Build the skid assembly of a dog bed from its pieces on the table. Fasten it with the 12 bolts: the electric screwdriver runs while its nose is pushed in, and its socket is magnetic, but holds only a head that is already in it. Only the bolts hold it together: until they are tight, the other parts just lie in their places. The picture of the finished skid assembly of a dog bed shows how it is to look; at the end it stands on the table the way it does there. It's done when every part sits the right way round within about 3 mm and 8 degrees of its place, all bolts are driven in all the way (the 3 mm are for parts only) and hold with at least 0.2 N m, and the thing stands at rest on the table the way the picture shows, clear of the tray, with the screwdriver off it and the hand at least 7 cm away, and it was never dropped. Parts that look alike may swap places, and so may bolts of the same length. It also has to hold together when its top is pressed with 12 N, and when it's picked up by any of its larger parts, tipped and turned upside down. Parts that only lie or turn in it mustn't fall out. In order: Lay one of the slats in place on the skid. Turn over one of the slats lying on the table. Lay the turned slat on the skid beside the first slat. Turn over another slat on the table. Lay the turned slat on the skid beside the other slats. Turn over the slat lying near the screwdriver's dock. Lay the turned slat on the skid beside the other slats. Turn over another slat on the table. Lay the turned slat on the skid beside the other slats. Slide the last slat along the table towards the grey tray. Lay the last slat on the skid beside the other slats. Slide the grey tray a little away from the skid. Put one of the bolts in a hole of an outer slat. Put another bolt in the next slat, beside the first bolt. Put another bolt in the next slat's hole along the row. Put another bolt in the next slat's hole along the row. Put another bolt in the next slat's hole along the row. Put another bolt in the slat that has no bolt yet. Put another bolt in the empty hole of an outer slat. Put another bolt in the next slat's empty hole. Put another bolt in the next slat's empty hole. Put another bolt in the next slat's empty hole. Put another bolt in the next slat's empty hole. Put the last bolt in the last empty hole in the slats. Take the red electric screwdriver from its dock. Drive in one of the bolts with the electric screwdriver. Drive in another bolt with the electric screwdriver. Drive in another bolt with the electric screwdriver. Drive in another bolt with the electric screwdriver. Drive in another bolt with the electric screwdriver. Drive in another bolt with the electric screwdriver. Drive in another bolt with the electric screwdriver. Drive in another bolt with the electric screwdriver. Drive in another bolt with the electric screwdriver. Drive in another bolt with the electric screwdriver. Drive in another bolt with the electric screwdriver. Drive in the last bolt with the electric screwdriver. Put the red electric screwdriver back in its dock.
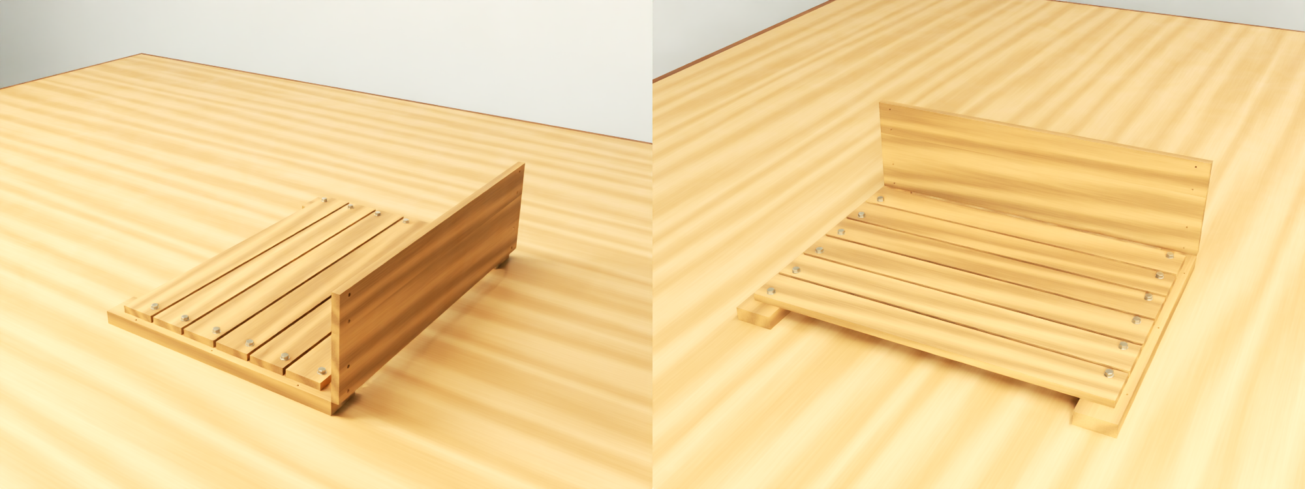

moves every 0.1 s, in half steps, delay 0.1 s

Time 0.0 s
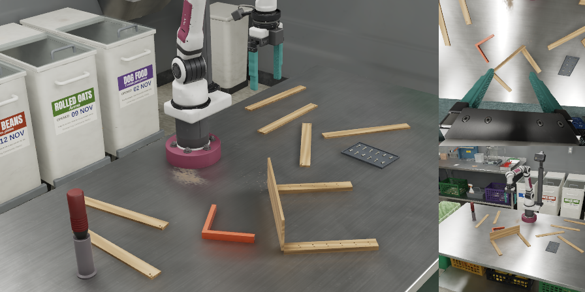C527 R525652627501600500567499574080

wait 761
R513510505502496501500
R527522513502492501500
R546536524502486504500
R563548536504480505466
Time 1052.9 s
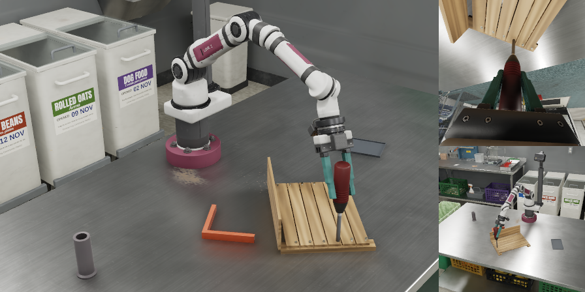C527 R567702574514588455595500530037

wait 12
R500504500
R502502501
R507502504496500502500
R514502508493500508500
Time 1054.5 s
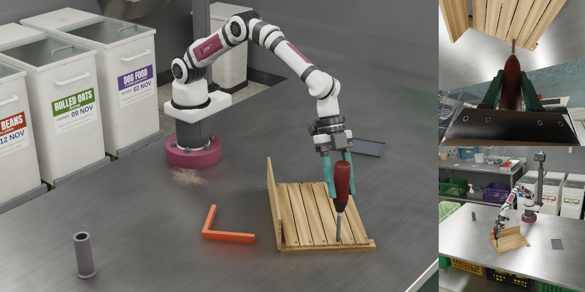C527 R567702574514588455595500530037

R522502515489500515500
R529504519485500519500
R529508521484500521500
R529510521484498521500
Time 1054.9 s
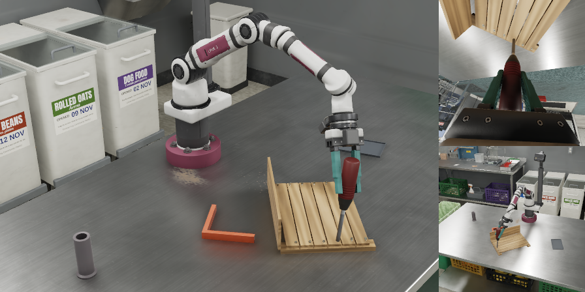C527 R571701577502584446594516529036

R529512521485498519500
R526512519485498519500
R522510515489498515500
R516506509492498509500
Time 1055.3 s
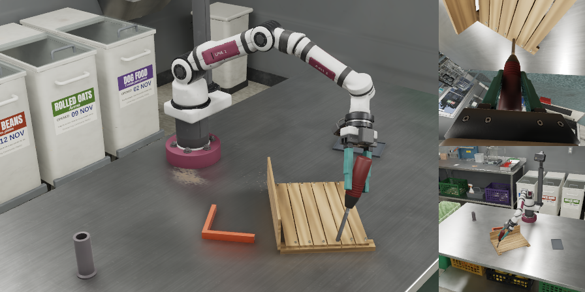C527 R576703581489576435590535526037

R510498506
R505488503501500498500
R501480498505500491500
R495476493510500487500
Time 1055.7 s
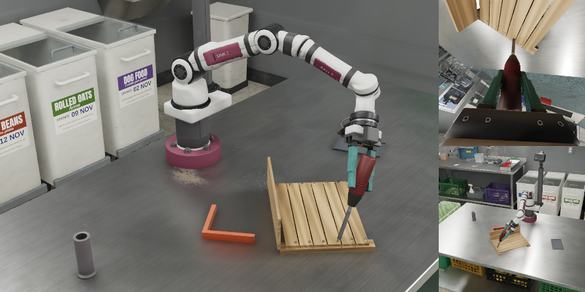C527 R578702582487575435589538526036

R494476487515498481500
R493476480517496478500
R493480475518496476500
R493488475519496474500
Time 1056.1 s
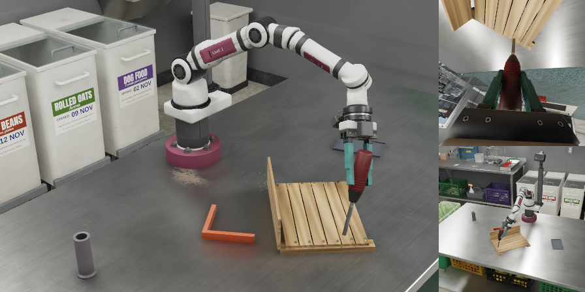C527 R577698579500582443593521530037

R494492478518498476500
R493498480515498481500
R493498484510498487500
R493498492505500491500
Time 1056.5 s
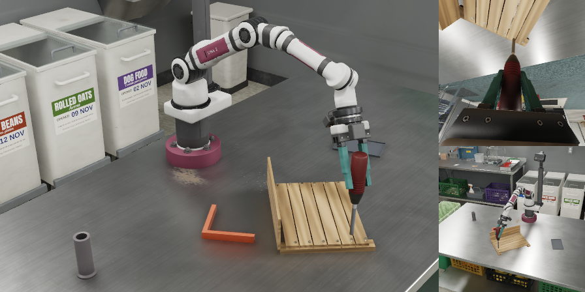C527 R576697575513587453594504533036

R498496496502500497500
hold
R500498500
hold
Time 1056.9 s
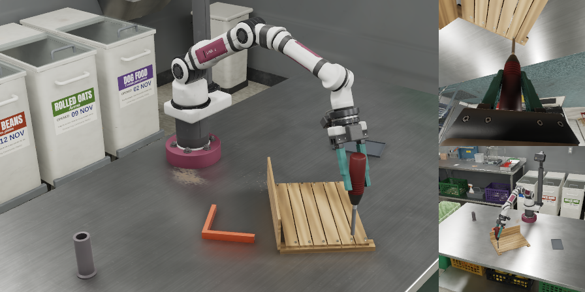C527 R575697574516588455594500534037

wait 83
R500500500
R498502499
R498504499
R498504499
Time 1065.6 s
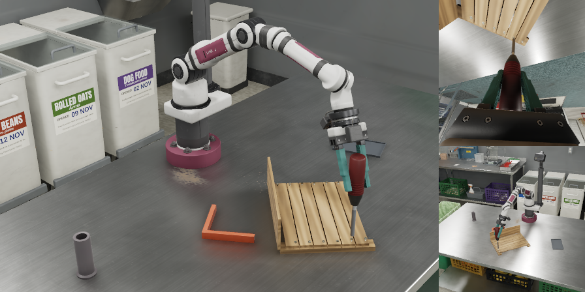C527 R575697574516588455594500534037

R499504497
R498504499
R500504500
R502506501
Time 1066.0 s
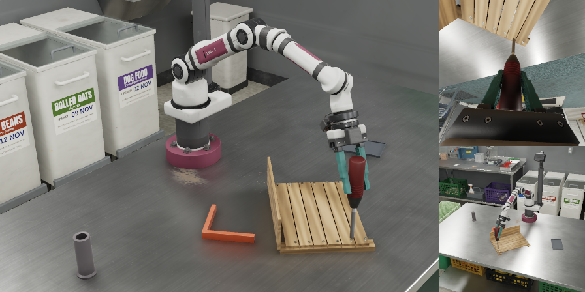C527 R575698573516588455594500534037

R502506501
R500506500
R500510500
R500514500
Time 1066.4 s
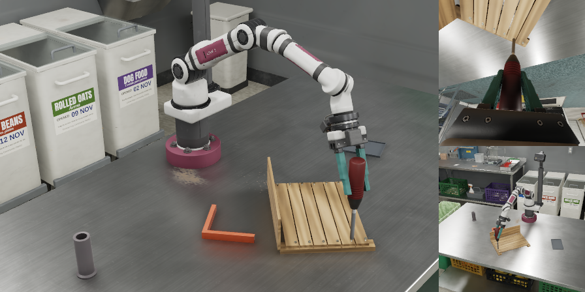C527 R575699573516588455594500534037

R500514500
R500512500
hold
hold
